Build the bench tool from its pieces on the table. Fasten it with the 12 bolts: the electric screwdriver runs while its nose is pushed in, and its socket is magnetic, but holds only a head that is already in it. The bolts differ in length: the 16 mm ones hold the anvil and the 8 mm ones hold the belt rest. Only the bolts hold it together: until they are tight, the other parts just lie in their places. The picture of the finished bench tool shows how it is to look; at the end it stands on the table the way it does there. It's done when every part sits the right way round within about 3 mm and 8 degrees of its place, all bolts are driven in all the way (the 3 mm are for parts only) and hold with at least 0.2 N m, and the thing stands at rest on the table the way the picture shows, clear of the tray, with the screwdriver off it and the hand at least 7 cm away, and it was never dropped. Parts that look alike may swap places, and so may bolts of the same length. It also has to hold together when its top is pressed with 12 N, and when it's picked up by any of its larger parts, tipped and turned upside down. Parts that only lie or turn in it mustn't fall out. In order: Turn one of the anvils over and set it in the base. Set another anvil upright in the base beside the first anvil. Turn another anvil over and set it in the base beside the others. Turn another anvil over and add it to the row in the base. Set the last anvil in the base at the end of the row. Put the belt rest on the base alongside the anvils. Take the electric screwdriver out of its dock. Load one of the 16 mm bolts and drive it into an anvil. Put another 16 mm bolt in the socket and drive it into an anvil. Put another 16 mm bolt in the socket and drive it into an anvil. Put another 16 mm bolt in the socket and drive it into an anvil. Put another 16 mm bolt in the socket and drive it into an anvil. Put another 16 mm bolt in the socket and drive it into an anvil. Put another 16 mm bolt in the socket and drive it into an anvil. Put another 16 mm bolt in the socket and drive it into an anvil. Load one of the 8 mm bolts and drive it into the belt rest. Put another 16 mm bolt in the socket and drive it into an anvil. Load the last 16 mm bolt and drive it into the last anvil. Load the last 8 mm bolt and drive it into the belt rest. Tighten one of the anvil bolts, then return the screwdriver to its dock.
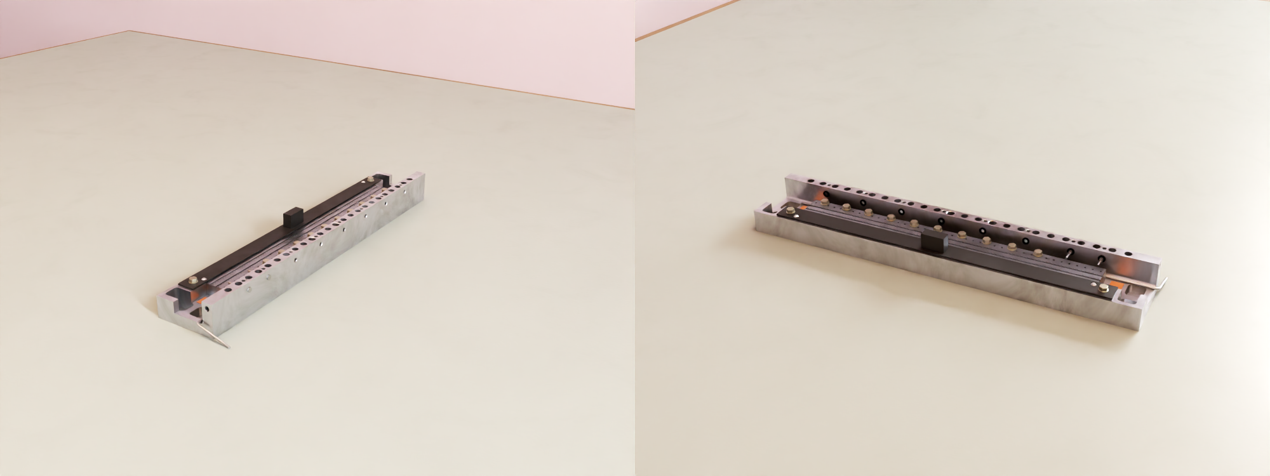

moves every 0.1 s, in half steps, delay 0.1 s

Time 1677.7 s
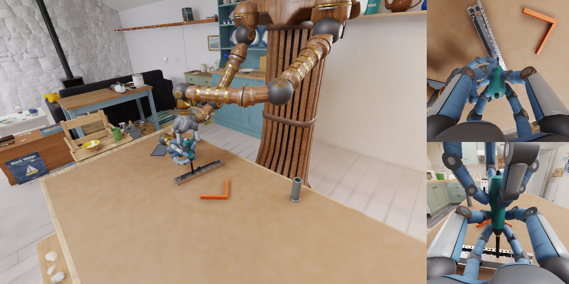C529 R459646480563499422445571455036t500470678i530501678m502525678r475498677e498607584 L460629479498600501582502443028t500522677i524499677m498474678r476501678e563559454

Rt501531481
Rt501531481i459487472
Rt501531481m489460470
Rt501531481
Rt501531481r539513471
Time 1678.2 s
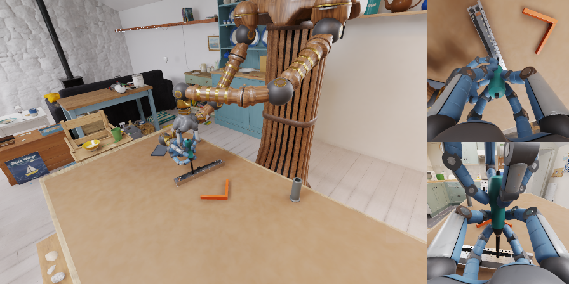C529 R459646480563499422445571455036t500470678i530501678m502525678r475498677e498607584 L460629479498600501582502443028t500522677i524499677m498474678r476501678e563559454

Rt501531481
Rt501531480i459486472
Rt501531480 Li459499470
Rt501531480
Rt501532480m488460470r539514471
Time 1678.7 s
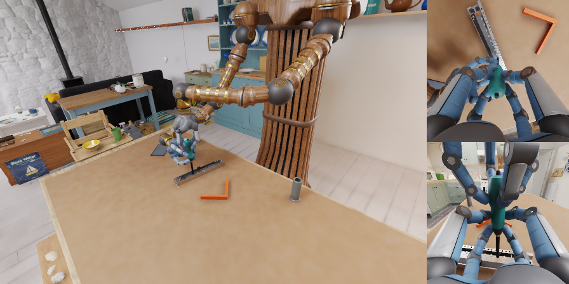C529 R459646480563499422445571455036t500470678i530501678m502525678r475498677e498607584 L460629479498600501582502443028t500522677i524499677m498473678r476501678e563559454

Rt501532481
Rt501532481i459485472
Rt501532481
Rt501532480 Lm501542471r543500469
Rt501532480
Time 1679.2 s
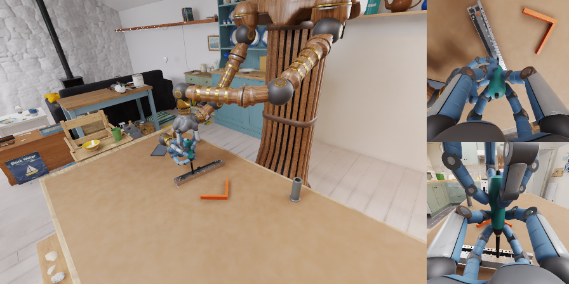C529 R459646480563499422445571455036t500470678i530501678m502525678r475498677e498607584 L460629479498600501582502443028t500522677i524499677m498473678r476501678e563559454

Rt501532480m487460470
Rt501532480i459484472r540515471
Rt501532481
Rt501532481
Rt501531481
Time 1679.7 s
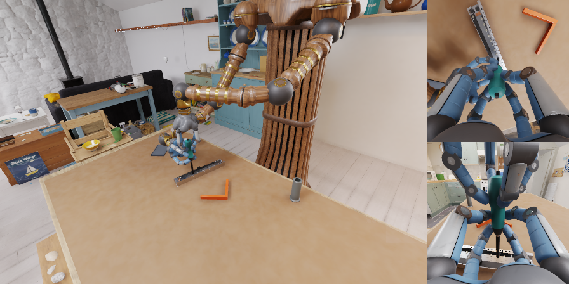C529 R459646480563499422446571455036t500470678i530501678m502525678r475498677e498607584 L460629479498600501582502443028t500522677i524499677m498473678r476501678e563559454

Rt501521489i470490483m493470482r529509482 L504502499
Rt500505498i493497497m497493497r507503497
Rt500499500i501500500m500501500r499500500
Rt500499500m499501500r499501500
Rt500499499i501500499m499502499r498501499 L502502502i459499470
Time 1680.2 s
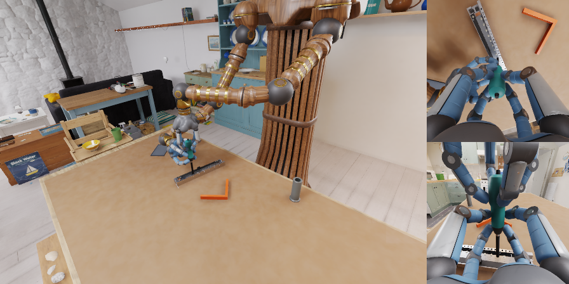C529 R459646480563499422445571455040t500467679i533501679m503526678r474496678e498607584 L460629479498600501582502443028t500522677i524499677m498474678r476501678e563559454

Rt500499499i501500499m499502500r498502500
Rt500494499i505500499m498511500r489502500
Rt500486500i513500500m498517501r483502501 Lm502542470r543499468
Rt500488501i513499500m498516501r484502501
Rt500495501i508499501
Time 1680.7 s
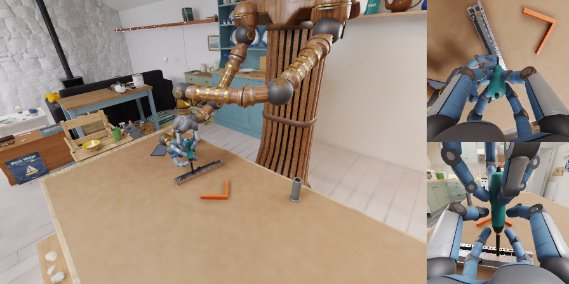C529 R459647480563500422445571455063t500456678i541501678m501539678r461499678e498607584 L460629479498600501582502443028t500522677i524499677m498474677r476501678e563559454

Ri502500501
Rt500501500
Ri499500500
hold
R500498502t500499500i501500500m500501500r499500500
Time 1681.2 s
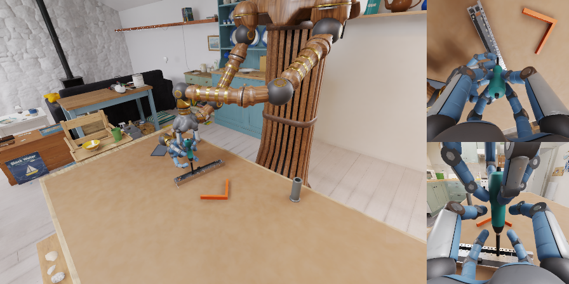C529 R459647480563500422445571455072t500455679i546500679m500545679r455500678e498607584 L460629479498600501582502443028t500522677i524499677m498474677r476501678e563559454

R496498509i501500500
R488498519t500497500i503500500m500503500r497500500
R478498531i502500500
R470496541t500496500i503500500m500504500r496500500 Li459498470
R462496553t500497500i503500500m500504500r496500500
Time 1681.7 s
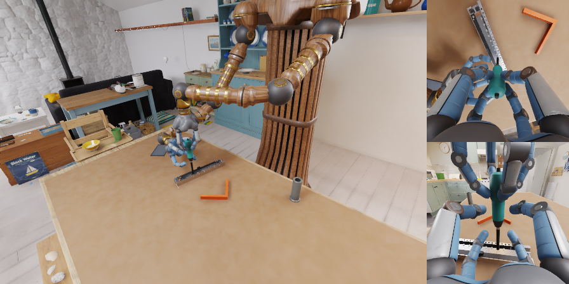C529 R455647485563500422445571455077t500452679i548500679m500548679r452500679e496606585 L460629479498600501582502443028t500522677i524499677m498474677r476501678e563559454

R459496558t500497500i504500500m500504500r496500500
R460496553t500497500i504500500m500504500r496500500
R467498546t500497500i504500500m500503500r497500500
R475498536t500497500r497500500 Lt500472481
R483496526
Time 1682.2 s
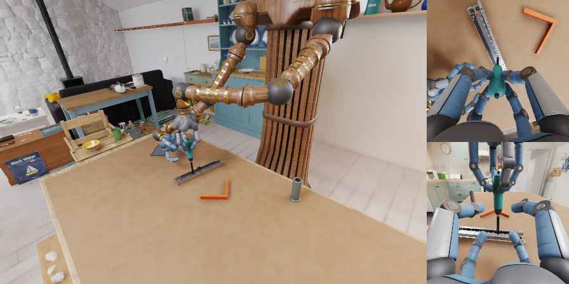C529 R443647499563499422445571455088t500447679i554500679m500554679r446500679e488602589 L460629479498600501582502443028t500522677i524498677m498473677r476501678e563559454

R494498511m500501500r499500500
hold
hold
R504496501
hold
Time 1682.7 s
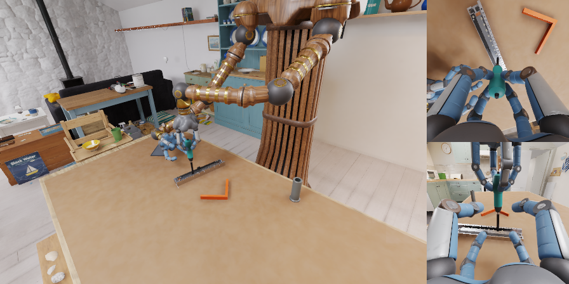C529 R441647501563500422445571455090t500445679i555500679m500555679r445500679e485600590 L460629479498600501582502443028t500522677i524498677m498473677r476501678e563559454

hold
hold
hold
hold
hold
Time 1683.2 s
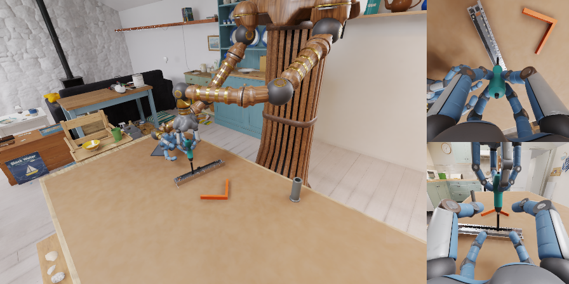C529 R441647501563500422445571455090t500445679i555500679m500555679r445500679e485600590 L460629479498600501582502443028t500522677i524498677m498473677r476501678e563559454

hold
hold
Lr543498468
hold
hold
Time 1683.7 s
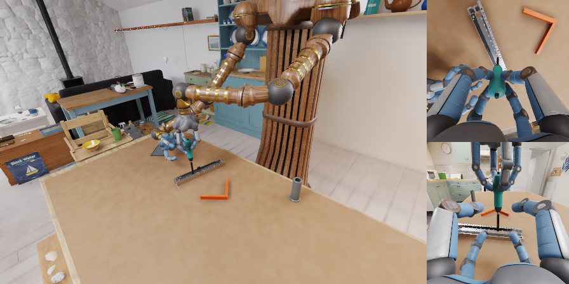C529 R441647501563500422445571455090t500445679i555500679m500555679r445500679e485600590 L460629479498600501582502443028t500522677i524498677m498473677r476501678e563559454

hold
hold
hold
hold
hold
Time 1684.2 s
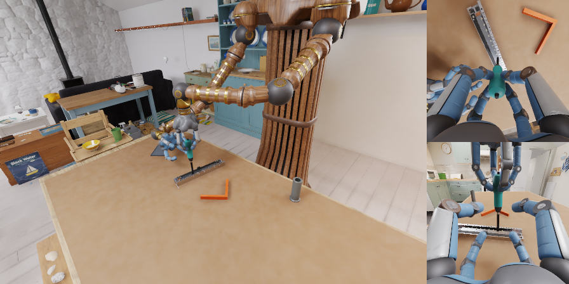C529 R441647501563500422445571455090t500445679i555500679m500555679r445500679e485600590 L460629479498600501582502443028t500522677i524498677m498473677r476501678e563559454

hold
hold
hold
hold
hold
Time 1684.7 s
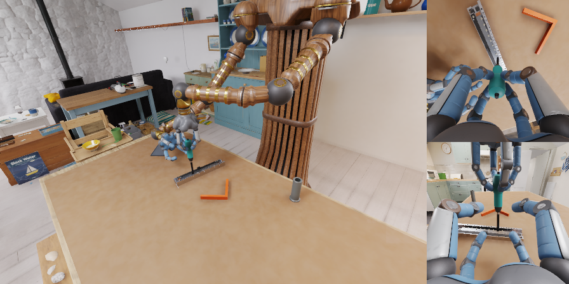C529 R441647501563500422445571455090t500445679i555500679m500555679r445500679e485600590 L460629479498600501582502443028t500522677i524498677m498473677r476501678e563559454

hold
hold
hold
hold
hold
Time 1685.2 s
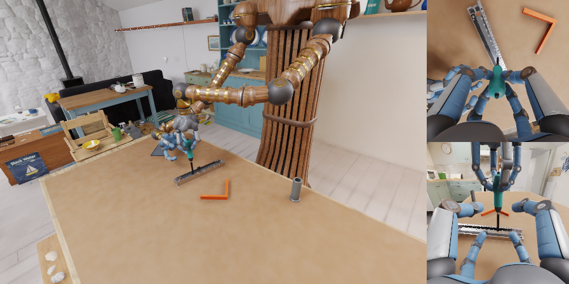C529 R441647501563500422445571455090t500445679i555500679m500555679r445500679e485600590 L460629479498600501582502443028t500522677i524498677m498473677r476501678e563559454

hold
hold
hold
Li459498469
hold
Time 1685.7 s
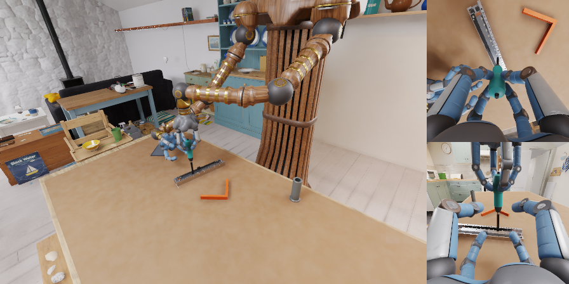C529 R441647501563500422445571455090t500445679i555500679m500555679r445500679e485600590 L460629479498600501582502443028t500522677i524498677m498473677r476501678e563559454

hold
hold
hold
hold
hold
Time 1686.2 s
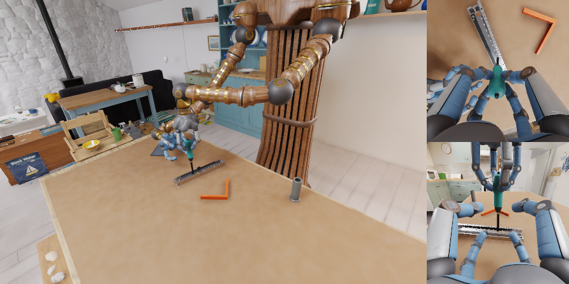C529 R441647501563500422445571455090t500445679i555500679m500555679r445500679e485600590 L460629479498600501582502443028t500522677i524498677m498473677r476501678e563559454

hold
hold
hold
hold
hold
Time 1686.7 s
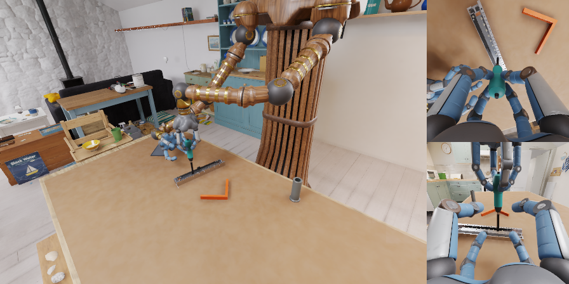C529 R441647501563500422445571455090t500445679i555500679m500555679r445500679e485600590 L460629479498600501582502443028t500522677i524498677m498473677r476501678e563559454

Lt500472482
Lm503542470
hold
hold
Lm502542470
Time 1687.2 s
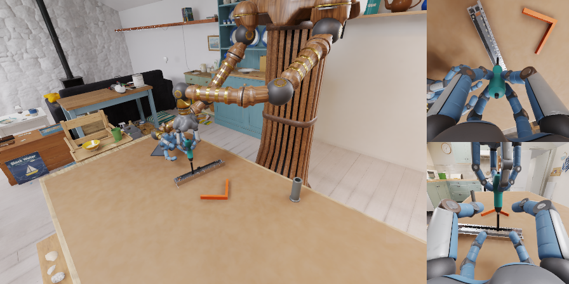C529 R441647501563500422445571455090t500445679i555500679m500555679r445500679e485600590 L460629479498600501582502443028t500522677i524498677m498473677r476501678e563559454

hold
hold
hold
hold
hold
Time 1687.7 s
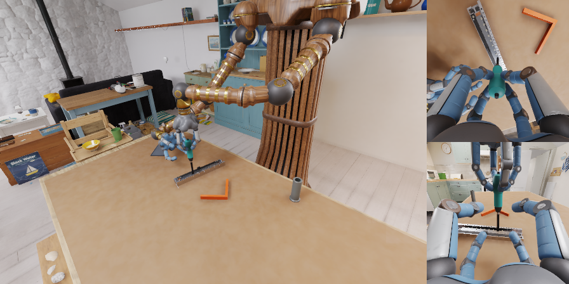C529 R441647501563500422445571455090t500445679i555500679m500555679r445500679e485600590 L460629479498600501582502443028t500522677i524498677m498473677r476501678e563559454

hold
hold
hold
hold
hold
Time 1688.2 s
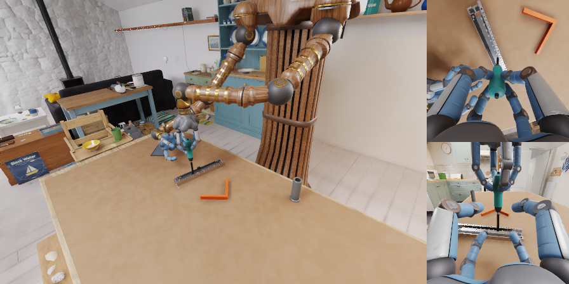C529 R441647501563500422445571455090t500445679i555500679m500555679r445500679e485600590 L460629479498600501582502443028t500522677i524498677m498473677r476501678e563559454

hold
hold
hold
hold
hold
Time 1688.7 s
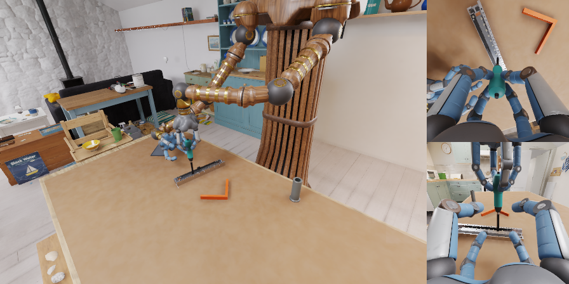C529 R441647501563500422445571455090t500445679i555500679m500555679r445500679e485600590 L460629479498600501582502443028t500522677i524498677m498473677r476501678e563559454

hold
hold
hold
hold
hold
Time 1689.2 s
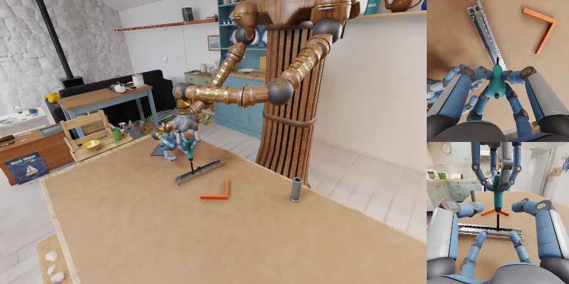C529 R441647501563500422445571455090t500445679i555500679m500555679r445500679e485600590 L460629479498600501582502443028t500522677i524498677m498473677r476501678e563559454

hold
R503492503 L504498501
R504486509 L504492501i459497469
R506476519 L502484502
R510466529 L502476500
